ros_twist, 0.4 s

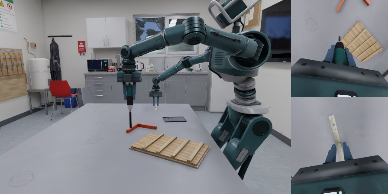R 481 -464 30, 0 0 -100, 100 -3 0, 22. L 591 250 232, 0 0 -100, -100 1 0, 30. Base. Camera 448 1129 404, 8 -98 -19, -100 -7 -1

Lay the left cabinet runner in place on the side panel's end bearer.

right_twist: {linear: {x: 0.000, y: 0.000, z: -0.029}, angular: {x: 0.00, y: 0.00, z: 0.00}}
right_gripper: {position: 0.022}
left_twist: {linear: {x: 0.000, y: 0.000, z: 0.000}, angular: {x: 0.00, y: 0.00, z: 0.00}}
left_gripper: {position: 0.000}
cmd_vel: {linear: {x: 0.000, y: 0.000}, angular: {z: 0.000}}
